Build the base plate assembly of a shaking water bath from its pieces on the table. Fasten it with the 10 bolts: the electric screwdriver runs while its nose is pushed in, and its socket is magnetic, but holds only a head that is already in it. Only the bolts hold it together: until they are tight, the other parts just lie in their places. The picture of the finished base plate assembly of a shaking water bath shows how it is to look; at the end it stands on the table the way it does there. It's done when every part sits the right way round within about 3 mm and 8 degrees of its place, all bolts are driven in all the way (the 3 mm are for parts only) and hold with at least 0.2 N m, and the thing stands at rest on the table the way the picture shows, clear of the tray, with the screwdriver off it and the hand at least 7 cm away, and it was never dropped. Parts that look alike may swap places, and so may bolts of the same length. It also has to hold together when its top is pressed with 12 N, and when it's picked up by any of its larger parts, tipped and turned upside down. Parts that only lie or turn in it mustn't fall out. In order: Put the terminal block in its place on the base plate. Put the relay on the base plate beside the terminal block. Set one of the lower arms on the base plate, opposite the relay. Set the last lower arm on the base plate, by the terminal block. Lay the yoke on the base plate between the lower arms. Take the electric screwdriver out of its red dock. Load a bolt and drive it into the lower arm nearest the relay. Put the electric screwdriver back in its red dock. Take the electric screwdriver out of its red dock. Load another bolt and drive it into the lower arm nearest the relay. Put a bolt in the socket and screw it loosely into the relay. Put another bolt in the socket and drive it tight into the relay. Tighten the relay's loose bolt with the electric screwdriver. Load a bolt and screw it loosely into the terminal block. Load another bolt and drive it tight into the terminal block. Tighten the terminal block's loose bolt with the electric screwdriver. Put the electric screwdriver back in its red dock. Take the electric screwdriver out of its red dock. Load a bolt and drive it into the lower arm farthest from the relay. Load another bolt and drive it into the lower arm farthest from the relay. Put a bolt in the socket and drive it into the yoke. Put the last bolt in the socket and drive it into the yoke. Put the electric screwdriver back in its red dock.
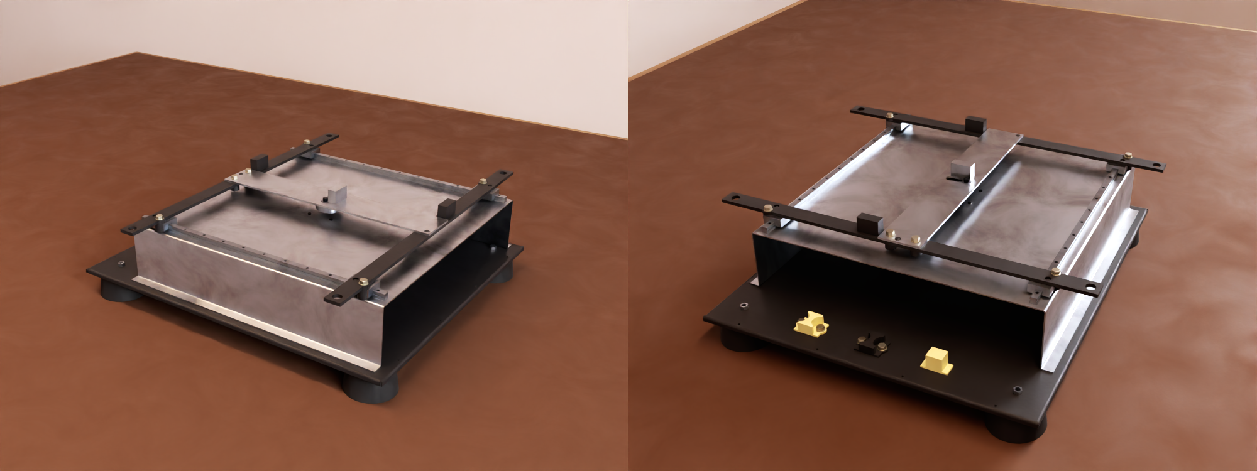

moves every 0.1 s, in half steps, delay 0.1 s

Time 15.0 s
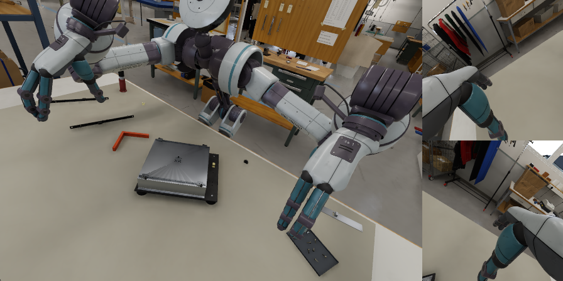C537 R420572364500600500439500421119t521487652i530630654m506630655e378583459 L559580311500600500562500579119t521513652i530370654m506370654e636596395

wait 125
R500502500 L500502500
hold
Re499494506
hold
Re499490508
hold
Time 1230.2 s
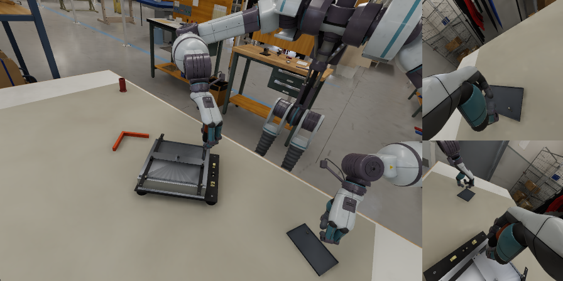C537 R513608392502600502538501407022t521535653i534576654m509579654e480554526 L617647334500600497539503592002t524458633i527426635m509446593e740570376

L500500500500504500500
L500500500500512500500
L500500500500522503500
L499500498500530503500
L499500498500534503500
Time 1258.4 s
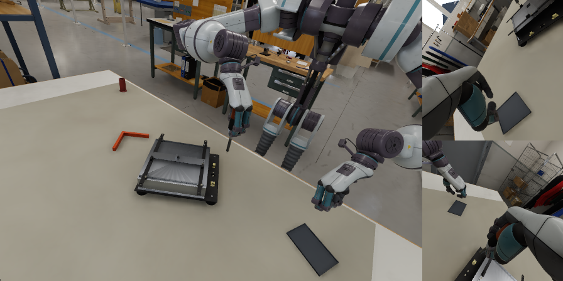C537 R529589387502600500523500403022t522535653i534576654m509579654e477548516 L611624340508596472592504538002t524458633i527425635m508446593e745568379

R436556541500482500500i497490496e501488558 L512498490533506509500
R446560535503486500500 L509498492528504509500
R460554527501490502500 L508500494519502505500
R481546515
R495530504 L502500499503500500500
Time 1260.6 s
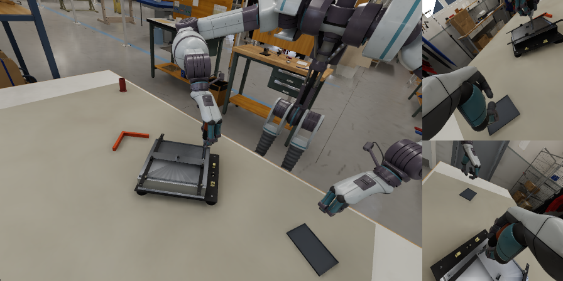C537 R513610397502600501538500407022t522535654i534577654m509578654e478548531 L614623340500600500594500535002t524458633i527425635m508446593e749557374

hold
hold
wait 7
R501500502
R501502502
R503504500t500525492i499490497
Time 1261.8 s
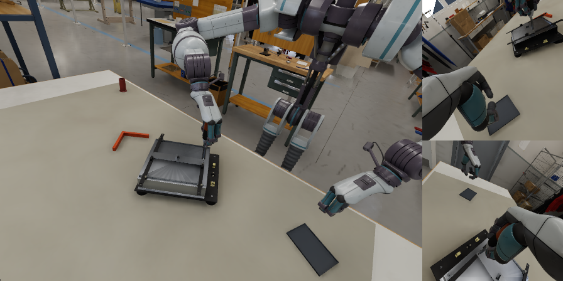C537 R513610398502600501538500407022t522535653i534577654m509579654e478548531 L614623340500600500594500535002t524458633i527425635m508446593e749557374

R502504499
R502504499
R500502500
R501502502
hold
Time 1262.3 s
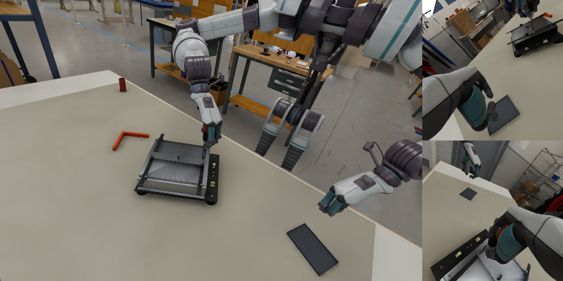C537 R513611397502600501538500407022t521535653i535576654m509579654e479549531 L614623340500600500594500535002t524458633i527425635m508446593e749557374

R498502501
hold
hold
hold
hold
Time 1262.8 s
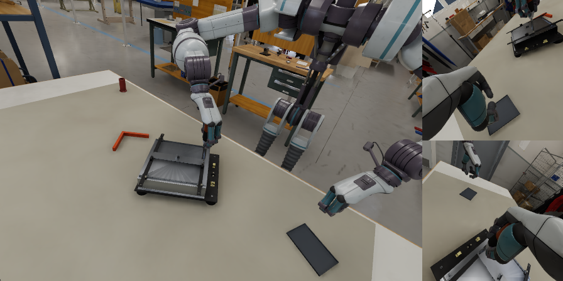C537 R513611398502600501538500407022t521535653i535576654m509579654e479549531 L614623340500600500594500535002t524458633i527425635m508446593e749557374

Rt501525492
R500500500
R499498498501500502500
hold
R502498499
R504496499
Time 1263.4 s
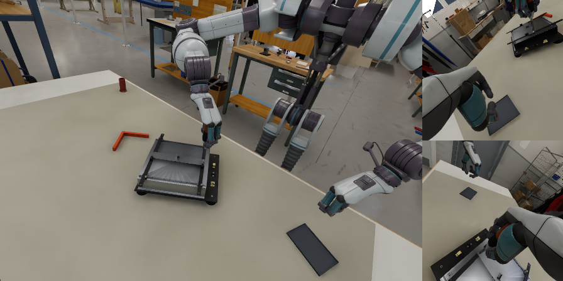C537 R513612397501600502538501407022t521535653i535576654m509579654e479549531 L614623340500600500594500535002t524458633i527425635m508446593e749557374

R504496502
R501498504
R499498506
R497498503
R494498499
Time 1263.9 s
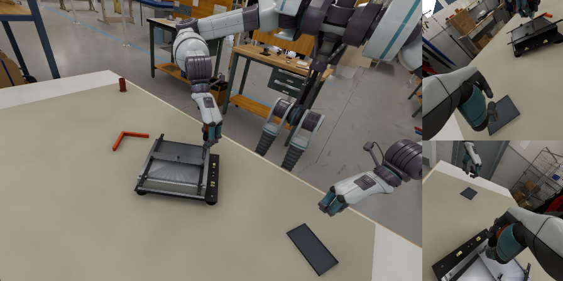C537 R513611398501600501538501407022t521535653i535576654m509579654e479549531 L614623340500600500594500535002t524458633i527425635m508446593e749557374

R496498495
R501498494
R503498495
R505500496
R506500501
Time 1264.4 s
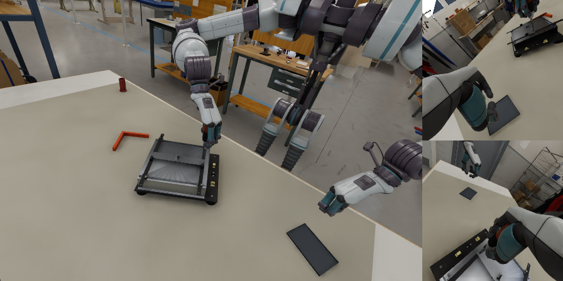C537 R513611397501600502538501407022t521535653i535576654m509579654e479549531 L614623340500600500594500535002t524458633i527425635m508446593e749557374

R504500505
R501500507t502525492
R498500507
R494500502
R492500499
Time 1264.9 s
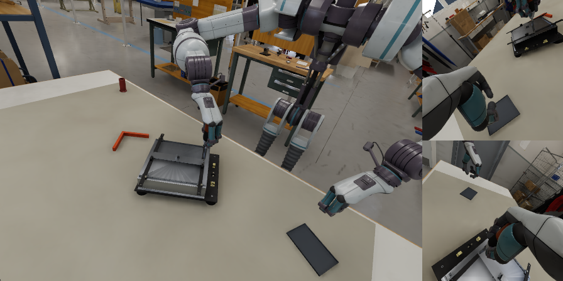C537 R513611398501600501538501407022t521535653i535576654m509579654e479549531 L614623340500600500594500535002t524458633i527425635m508446593e749557374

R495500497
R502500496
R506500498
hold
R502496499
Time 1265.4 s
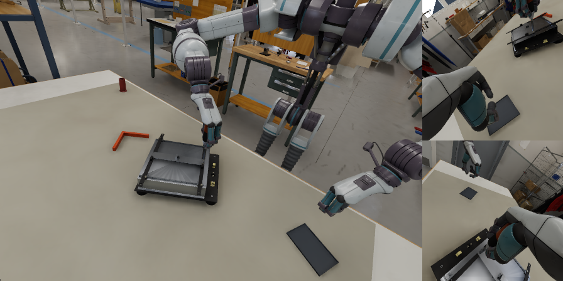C537 R513612398501600502538501407022t522535653i535576654m509579654e479549531 L614624340500600500594500535002t524458633i527425635m508446593e749557374

hold
hold
hold
R500500500
hold
R498502501
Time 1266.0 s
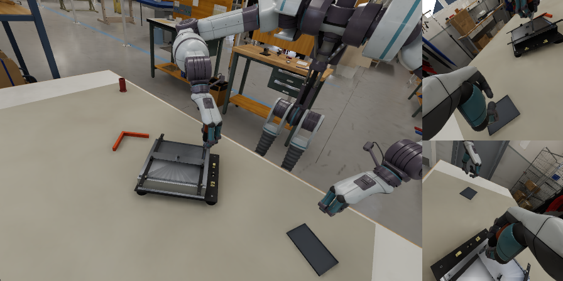C537 R513612397501600501538501407022t522535653i535576654m509579654e479549531 L614623340500600500594500535002t524458633i527425635m508446593e749557374

hold
R501502502
R503502500
R500502500
hold
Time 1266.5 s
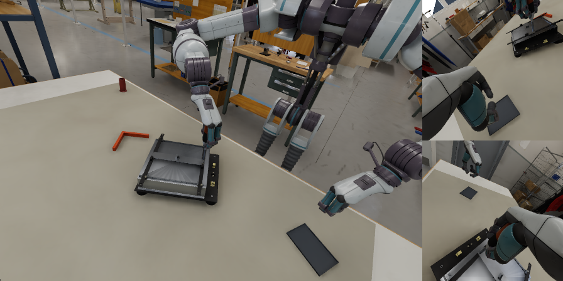C537 R513613398501600501538501407022t522535653i535576654m509579654e479550531 L614623340500600500594500535002t524458633i527425635m508446593e749557374

hold
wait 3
R503498503
R504498505
R504500499
R505500493
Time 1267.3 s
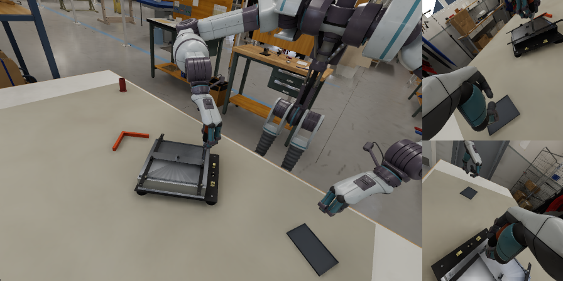C537 R513613398501600501538501407022t522535653i535576654m509579654e479550531 L614623340500600500594500535002t524458633i527425635m508446593e749557374

R501500494
R495500497
R494500502
R496500508
R501500507
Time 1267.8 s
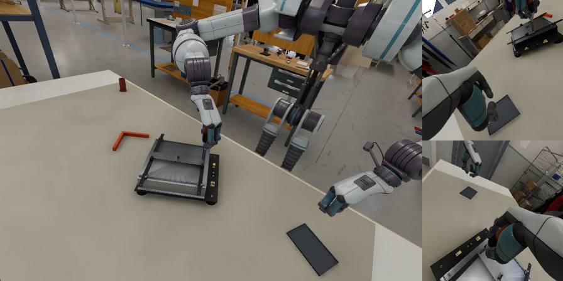C537 R513613398501600502538501407022t522535653i535576654m509578654e479550531 L614623340500600500594500535002t524458633i527425635m508446593e749557374

R505500503
R504502499
R503502495
R498500494
R495502497
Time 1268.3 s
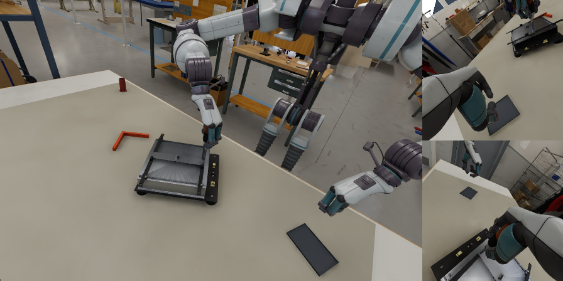C537 R513613398501600501538501407022t522535653i535576654m509578654e479550531 L614623340500600500594500535002t524458633i527425635m508446593e749557374

R493502501
R495500504
R501500504
hold
R504500499
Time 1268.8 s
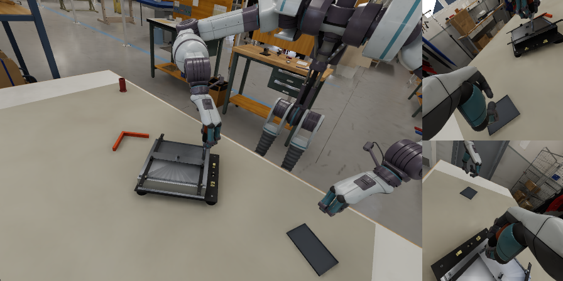C537 R513613398502600501538500407022t522535653i535576654m509578654e479550531 L614623340500600500594500535002t524458633i527425635m508446593e749557374

R503500497
R499500496
R496500495e496494495
R497500500
R498500504
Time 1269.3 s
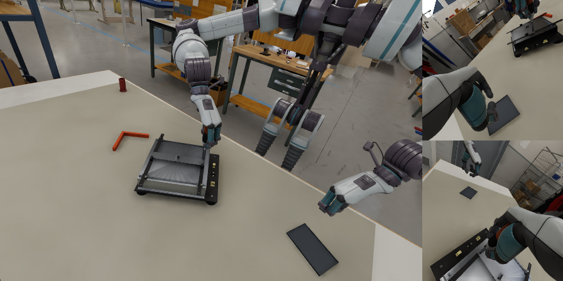C537 R513613397501600502538501407022t522535653i535576654m509578654e479550530 L614623340500600500594500535002t524458633i527425635m508446593e749557374

R500500503
R503500500
hold
hold
hold
hold
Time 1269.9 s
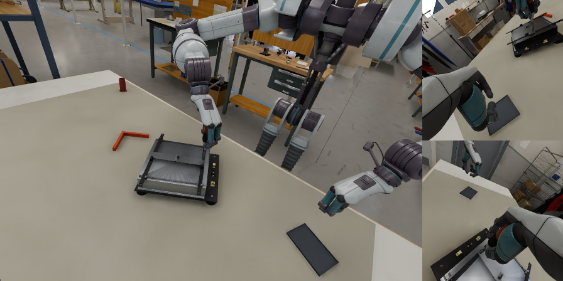C537 R513613398501600501538501407022t522535653i535576654m509578654e479549531 L614623340500600500594500535002t524458633i527425635m508446593e749557374

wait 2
R500502500
R499504498
hold
R500506500
R498506501
R498506501
R498506501
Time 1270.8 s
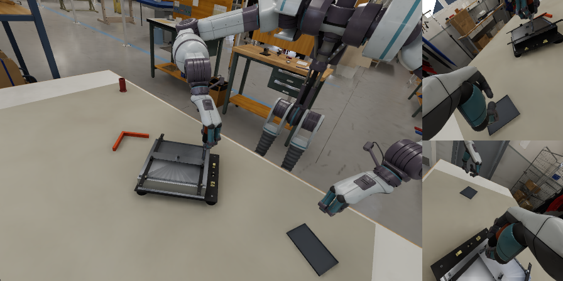C537 R513613398501600501538501407021t522535653i535576654m509578654e479549531 L614623340500600500594500535002t524458633i527425635m508446593e749557374

R498508501i497491497
hold
hold
hold
hold
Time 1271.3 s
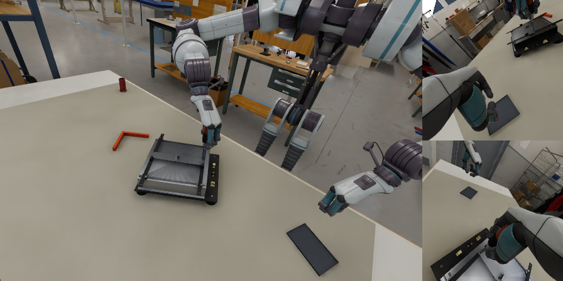C537 R513614398501600501538501407022t522535653i534576654m509578654e479550531 L614623340500600500594500535002t524458633i527425635m508446593e749557374

R500506500
hold
R500506500t501525492
hold
hold
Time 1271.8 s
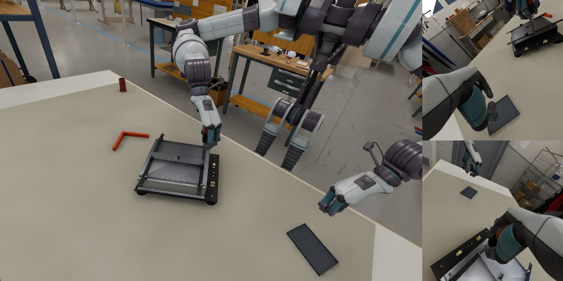C537 R513614398501600501538501407022t522535653i534576654m509578654e479550531 L614623340500600500594500535002t524458633i527425635m508446593e749557374

hold
hold
R497506500
hold
hold
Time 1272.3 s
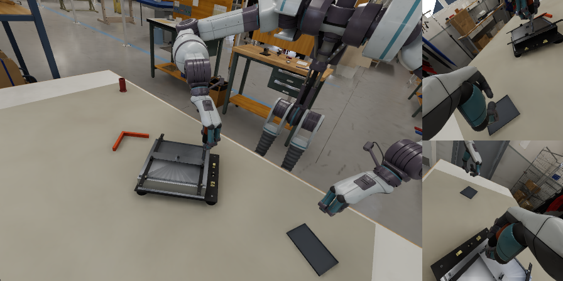C537 R513614398501600501538501407022t522535653i534576654m509578654e479550531 L614623340500600500594500535002t524458633i527425635m508446593e749557374

R500506500
hold
hold
hold
hold
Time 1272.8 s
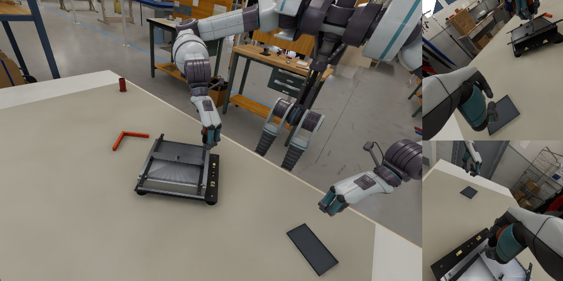C537 R513614398501600501538501407022t522535653i534576654m509578654e479550531 L614623340500600500594500535002t524458633i527425635m508446593e749557374

R498506501
R499508498
hold
Rt500525492
R498506501
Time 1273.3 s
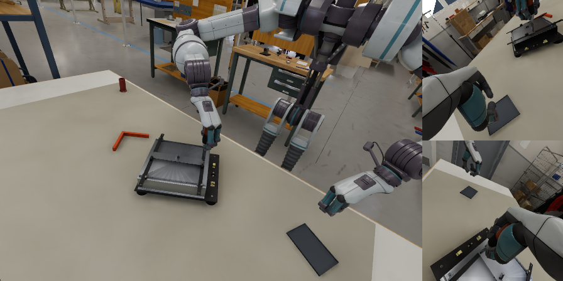C537 R513614397501600502538501407022t522535653i534576654m509578654e479550530 L614623340500600500594500535002t524458633i527425635m508446593e749557374

hold
hold
hold
Rt507526492i499493498
Rt511526493i499495499m499484494
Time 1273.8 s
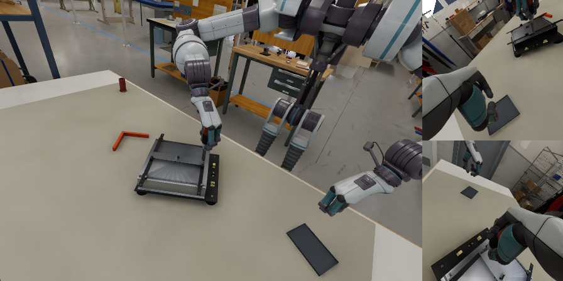C537 R513615398502600502538501408021t513535653i533574653m509580654e479550531 L614623340500600500594500535002t524458633i527425635m508446593e749557374

Rt507526492i499493498
hold
Rt503526492
R500508500
hold
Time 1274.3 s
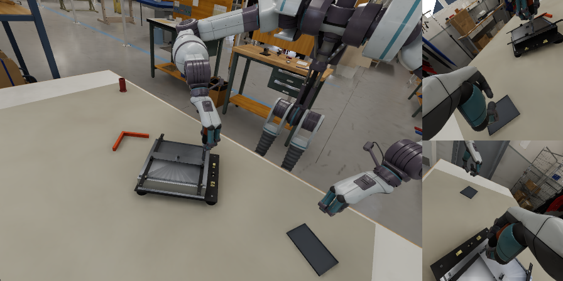C537 R513615398501600501538501407022t521535653i534576654m509579654e479550531 L614623340500600500594500535002t524458633i527425635m508446593e749557374

Ri498492497
hold
R498508501
hold
hold
hold
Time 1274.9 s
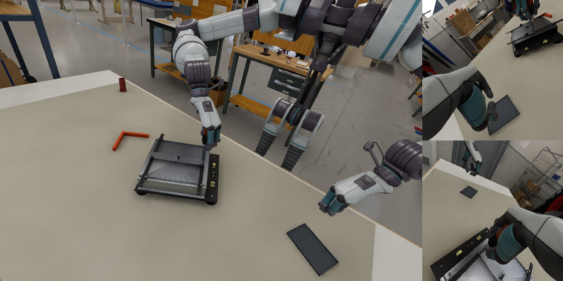C537 R513615398501600501538501407022t521535653i534576654m509579654e479550531 L614623340500600500594500535002t524458633i527425635m508446593e749557374

hold
Rt504526492
hold
hold
hold
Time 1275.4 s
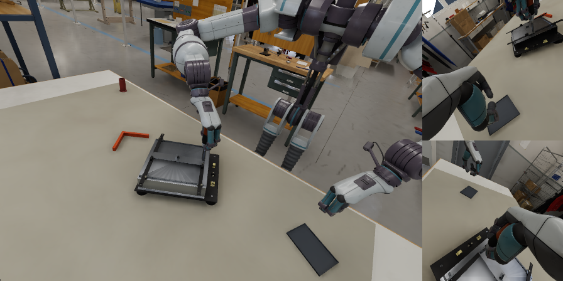C537 R513615398501600501538501407022t521535653i534576654m509579654e479550531 L614623340500600500594500535002t524458633i527425635m508446593e749557374

Rt503526492
hold
hold
Rm499486495
hold
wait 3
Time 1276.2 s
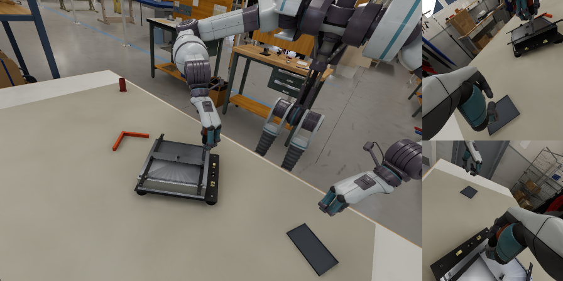C537 R513615398501600501538501407022t521535653i534576654m508578654e479550531 L614623340500600500594500535002t524458633i527425635m508446593e749557374

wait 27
Re511526504
Re521548507
Rt502526492e526556507
Re528556503
R500508500500500500500e530556502
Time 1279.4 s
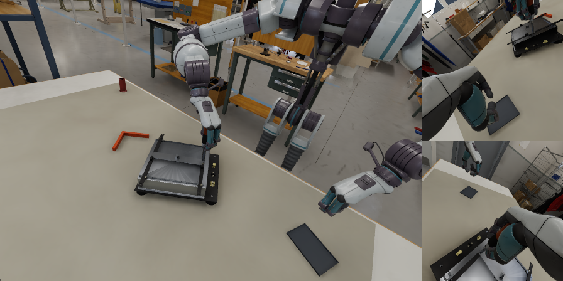C537 R513615398502600501538500407022t522535653i534576654m508578654e482558532 L614623340499600500594500535002t524458633i527425635m508446593e749557374

Re531558501
Rm500487495e536560500
Re539562497
Re542562495
Re545562492
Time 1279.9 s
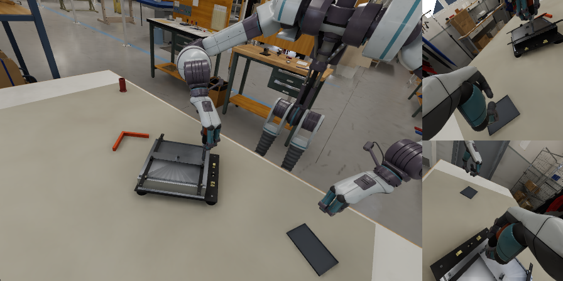C537 R513615397502600501538500407022t522535653i534576654m508578654e491573532 L614623340499600500594501535002t524458633i527425635m508446593e749557374

Re548562490
R500508500e550562486
Re553562483
Re556562480
Re558560476
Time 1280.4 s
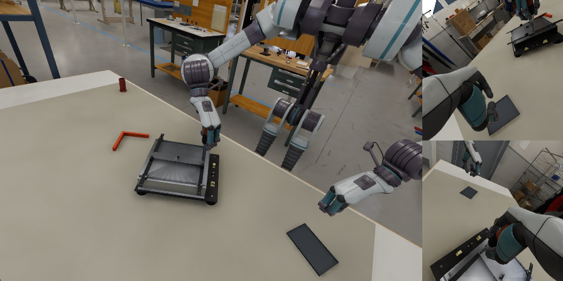C537 R513615398502600501538500407022t522535653i534576654m508578654e503589528 L614623340500600500594500535002t524458633i527425635m508446593e749557374

Re554550477
hold
hold
hold
hold
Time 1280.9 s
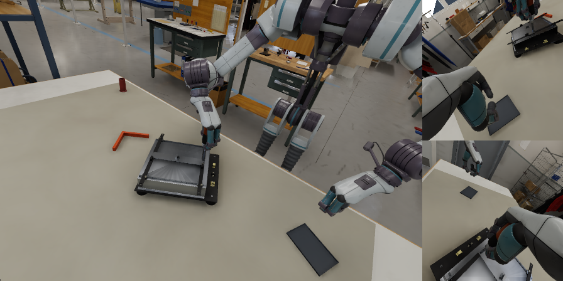C537 R513615398502600501538500407022t522535653i534576654m508578654e513598524 L614623340500600500594500535002t524458633i527425635m508446593e749557374

hold
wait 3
R500502500
R500498500
R500492500
R500488500
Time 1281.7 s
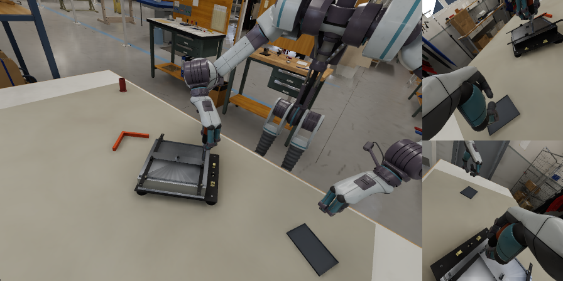C537 R513614398502600501538500407022t522535653i534576654m508578654e513598524 L614623340500600500594500535002t524458633i527425635m508446593e749557374

R493478508500502500500
R485462520500506500500t501526492
R467464542500512500500e492490535
R452474562502520499500
R441474573502524499500
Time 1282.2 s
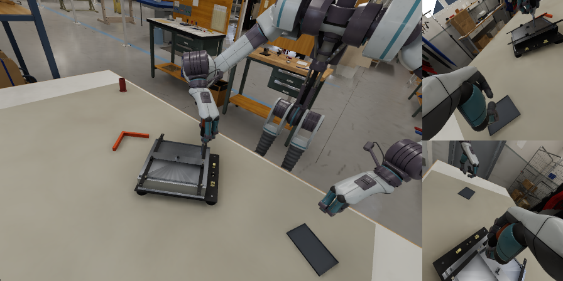C537 R509608402501600501533500406022t522535653i534576654m508578654e511596528 L614623340499600500594501535002t524458633i527425635m508446593e749557374

R435468575500524500500
R435470578500524500500
R436474577500524500500e500478574
R437480579502524499500
R436484580502524499500
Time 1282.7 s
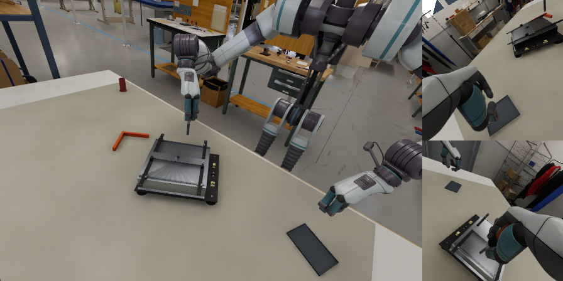C537 R492600423502600500511500401022t522535653i534576654m508578654e509590549 L613623340499600500594501535002t524458633i527425635m508446593e749557374

R434484581501526502500e514478571
R433488582501526502500
R434488581503526500500
R435490578503526500500e519486552
R435490578501526502500
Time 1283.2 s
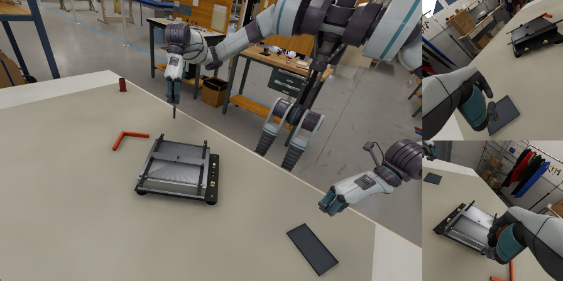C537 R474597446503600499487500401022t522535653i534576654m508578654e513584568 L614623340499600500594501535002t524458633i527425635m508446593e749557374

R434494581501524502500
R434494581501524502500
R433496580502526499500e524500530
R433496580502526499500m500487494
R435496575503526500500
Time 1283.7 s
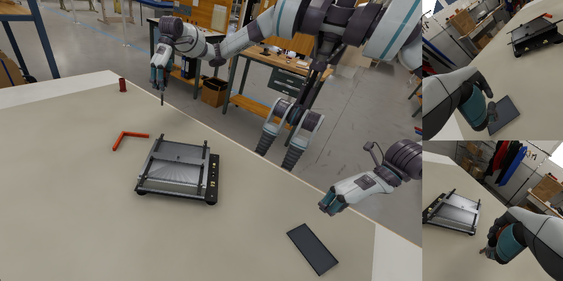C537 R456595468503600498463500407022t522535653i534576654m508578654e521583579 L614623340499600500594501535002t524458633i527425635m508446593e749557374

R435498575501526502500
R435498578501526502500
R434498581503526500500
R434494581501526502500
R434496581501526502500
